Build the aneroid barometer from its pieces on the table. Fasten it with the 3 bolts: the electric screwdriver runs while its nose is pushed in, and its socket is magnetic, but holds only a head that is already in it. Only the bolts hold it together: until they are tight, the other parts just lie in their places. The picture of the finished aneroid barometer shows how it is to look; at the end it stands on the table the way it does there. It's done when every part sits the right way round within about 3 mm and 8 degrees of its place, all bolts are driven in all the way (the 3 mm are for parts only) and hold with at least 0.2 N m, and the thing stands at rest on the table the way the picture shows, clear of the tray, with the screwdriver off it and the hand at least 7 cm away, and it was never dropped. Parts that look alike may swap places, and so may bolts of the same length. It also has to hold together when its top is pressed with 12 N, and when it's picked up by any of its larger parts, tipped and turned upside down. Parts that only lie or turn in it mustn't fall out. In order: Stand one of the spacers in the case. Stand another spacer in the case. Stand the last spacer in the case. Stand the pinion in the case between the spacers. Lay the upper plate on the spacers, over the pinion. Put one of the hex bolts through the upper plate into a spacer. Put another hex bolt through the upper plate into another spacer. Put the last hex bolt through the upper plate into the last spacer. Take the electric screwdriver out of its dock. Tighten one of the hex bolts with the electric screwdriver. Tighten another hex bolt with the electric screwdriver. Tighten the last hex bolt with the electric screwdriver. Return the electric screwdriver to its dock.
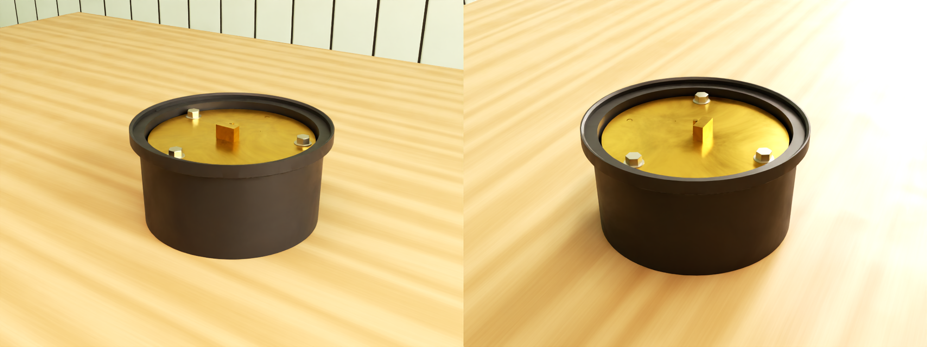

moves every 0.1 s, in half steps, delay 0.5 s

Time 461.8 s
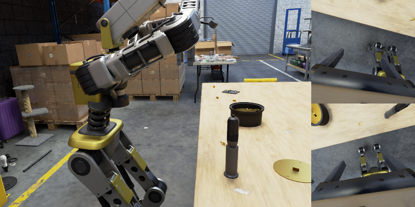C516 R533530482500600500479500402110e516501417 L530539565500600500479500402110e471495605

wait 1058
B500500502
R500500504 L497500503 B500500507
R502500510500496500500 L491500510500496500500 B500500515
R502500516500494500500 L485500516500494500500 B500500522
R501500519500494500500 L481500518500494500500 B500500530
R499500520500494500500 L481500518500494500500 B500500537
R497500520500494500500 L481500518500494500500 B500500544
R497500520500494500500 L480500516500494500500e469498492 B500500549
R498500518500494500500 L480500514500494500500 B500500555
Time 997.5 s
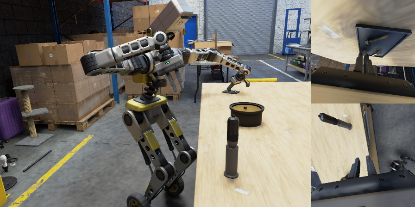C516 R520555479532591471408537516019e434526489 L639612705459574554421500439005e598540686

L519488391481514488500
L517492391478514487500
L515492390476512488500
L510490390477512489500
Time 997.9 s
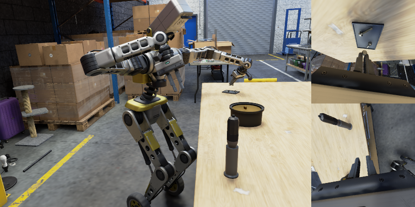C516 R520555479532590471408537516019e434525489 L642601694466580550418500443005e595538689

L510488388477514489500
L506490389477514489500
L502490390477512489500
L500490391478512491500
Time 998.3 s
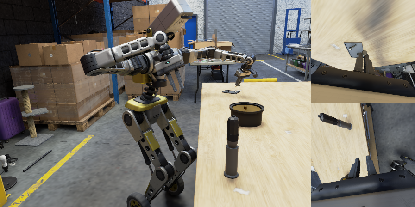C516 R520555479531591471408537516019e434525489 L645598670478589540413500451005e597538687

L498488392476514492500
L496488391476514492500
L491488390476514492500
L489488389474514493500
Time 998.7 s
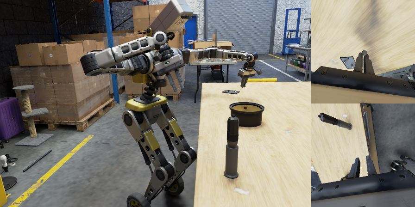C516 R520555479532590471408537516019e434525489 L647596647489596526408500460005e601538683

L485488390474514493500
L483488391475514495500
L483490391475512495500e518500461
L479490392475512495500
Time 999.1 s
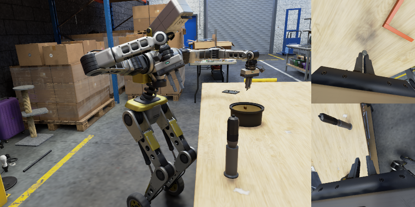C516 R520555480532590471408537516019e434525489 L647593623497599510405500469005e605539677

L475490392475514495500
L471490393475514496500
L471488393473514497500
L469488394473514497500
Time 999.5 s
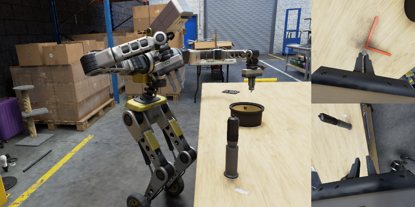C516 R520555479532590471408537516019e434525489 L643591600502600492402500479005e609540669

L466490395474514499500e512506453
L464490396474512499500
L462488399474512499500
L461488399475514501500
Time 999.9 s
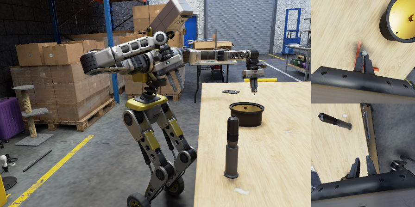C516 R520555479532591471408537516019e433525489 L638589577503596474401500489005e612541660

L457490401475514501500
L454490400477512500500
L457496407477510502500
L464520426482510503500
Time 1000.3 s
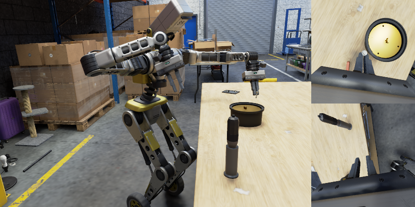C516 R520555479531591471408537516019e434526489 L631586554501590456400500498005e615543650

L476540451487506500500
L489542476494504500500
L498532494
hold
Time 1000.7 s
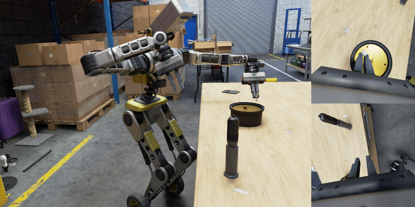C516 R520555479532590471408537516019e434526489 L622584533495581441400500508005e616547638

L501504502
hold
hold
hold
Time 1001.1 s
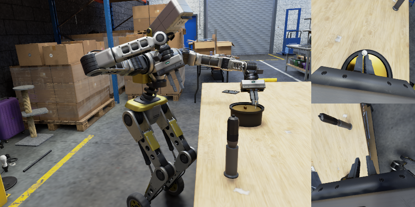C516 R520555479532590471408537516019e434526489 L617591524492576435401500513005e615552631

L500500500
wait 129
L501506502
L502510506
L505512507500498500500
L503508503
hold
hold
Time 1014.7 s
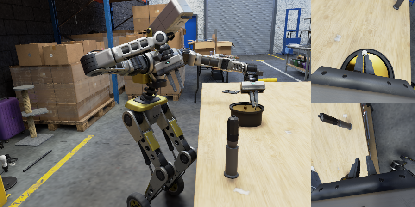C516 R520555479532590471408537516019e434526489 L617592524492576435401500513005e614553631

hold
hold
hold
hold
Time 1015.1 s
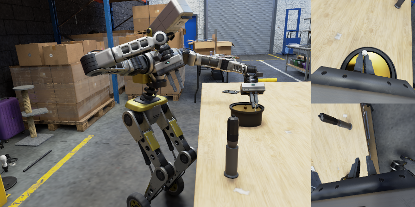C516 R520555480532590471408537516019e434526489 L618594525492576435401500512005e614554633

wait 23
L500500500501500502500
hold
L500500500503500501500
hold
hold
hold
hold
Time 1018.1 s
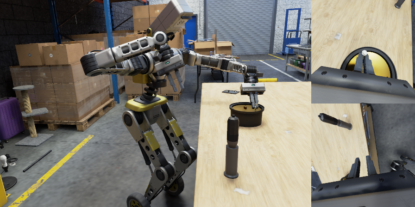C516 R520555479532590471408537516019e434526489 L618595525492576435401499512005e614554632

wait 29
R500502500 L500502500
R500506500 L500506500e498512501
R500510500 L500510500
R500512500 L500512500
R500508500 L500508500
hold
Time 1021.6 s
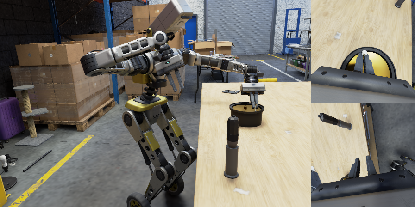C516 R520555479532590471408537516019e434526489 L618595525492577436401499512005e614554632

hold
hold
hold
hold
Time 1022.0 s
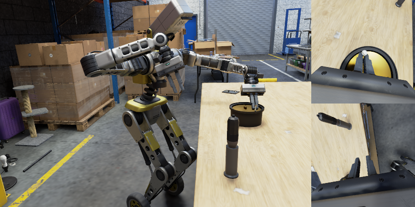C516 R520557479532590471408537516019e434527489 L618596525492576436401499512005e614556632

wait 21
L500500500500500500514
L500500500500500500513
hold
hold
hold
hold
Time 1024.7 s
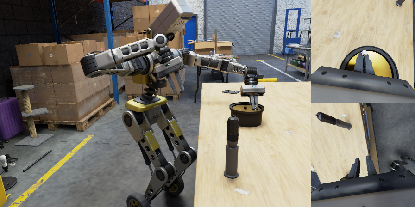C516 R520558479532590471408537516019e433527489 L618597525492577436401499512008e614556632

hold
L500492500
L500480500
L500466500
L502458499
L502462499
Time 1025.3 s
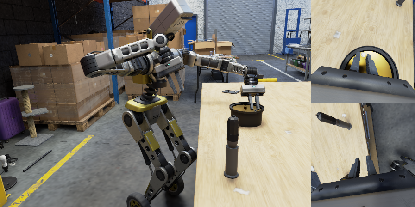C516 R520558479532590471408537516019e433527489 L618597525492577436401499512018e614556632

L498474501
L498486501
hold
hold
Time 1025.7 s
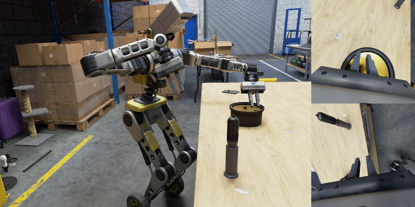C516 R520558479532590471408537516019e433527489 L618592525492577436401499512018e614555632

hold
hold
hold
hold
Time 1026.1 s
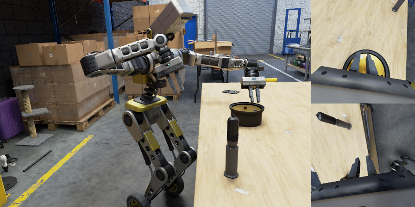C516 R520558479532590471408537516019e433527489 L618587525492576436401499512018e615552632

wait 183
L500490500
L501476504500502500500
L506474523502514499500
L514482550504532499500
L523494575506548498500
L527508590506558498500
L529516596506562498500
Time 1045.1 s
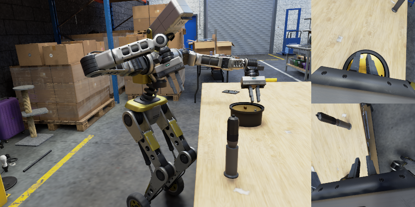C516 R520558479532590471408537516019e433527489 L618585525491577436401499512018e615552632

L531518600507564495500
L531516600507564495500
L531516600506564493500
L531518600506564493500
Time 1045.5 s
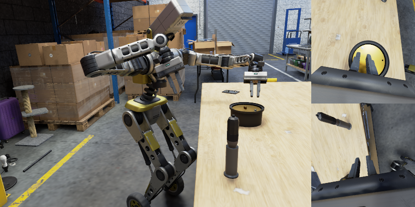C516 R520558479532590471408537516019e433527489 L621583537477579443407499537018e615550636

L529518602506564493500
L529518602504564492500
L529516602503564490500
L531516601503564490500e501482515
